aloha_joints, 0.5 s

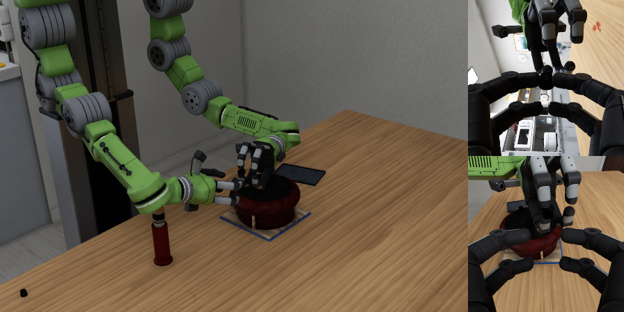R joints 10 4 67 9 110 -118 27, 548 -41 187, 0 95 -32, 100 1 0, 30, tips 19 -23 131, 18 23 131, -18 23 131, -18 -23 131. L joints 5 -6 40 52 119 -93 -66, 568 -4 210, 30 -95 0, 0 -1 -100, 10, tips 18 13 131, 18 -13 130, -18 -11 129, -18 10 129. Torso joints 722. Base. Camera 1472 -934 883, -64 63 -43, 72 70 -4
[0.092, -0.102, 0.706, 0.910, 2.073, -1.623, -1.144, 0.08, 0.018, 0.013, 0.131, 0.018, -0.013, 0.130, -0.018, -0.011, 0.129, -0.018, 0.010, 0.129, 0.173, 0.064, 1.173, 0.153, 1.920, -2.061, 0.468, 0.24, 0.019, -0.023, 0.131, 0.018, 0.023, 0.131, -0.018, 0.023, 0.131, -0.018, -0.023, 0.131, 0.722, 0.000, 0.000, 0.000]

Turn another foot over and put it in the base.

[0.092, -0.105, 0.715, 0.904, 2.074, -1.624, -1.145, 0.00, 0.018, 0.011, 0.129, 0.018, -0.010, 0.129, -0.018, -0.011, 0.129, -0.018, 0.010, 0.130, 0.130, 0.044, 1.169, 0.198, 1.904, -2.013, 0.475, 0.19, 0.019, -0.019, 0.130, 0.018, 0.018, 0.129, -0.018, 0.018, 0.129, -0.018, -0.018, 0.129, 0.722, 0.000, 0.000, 0.000]
